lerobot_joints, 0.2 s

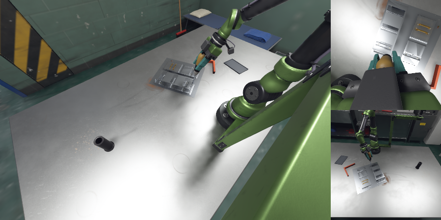R joints 27 -5 7 134 20 56 -114, 301 -12 158, 27 35 -90, 82 -57 3, 37. Camera 31 455 531, 39 -35 -85, -66 -75 0
{"j1.pos": 27.3, "j2.pos": -5.4, "j3.pos": 7.1, "j4.pos": 134.4, "j5.pos": 20.3, "j6.pos": 56.1, "j7.pos": -113.8, "grip.pos": 40}

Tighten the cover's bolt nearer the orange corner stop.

{"j1.pos": 27.3, "j2.pos": -5.4, "j3.pos": 7.0, "j4.pos": 134.6, "j5.pos": 20.7, "j6.pos": 56.1, "j7.pos": -114.2, "grip.pos": 29}
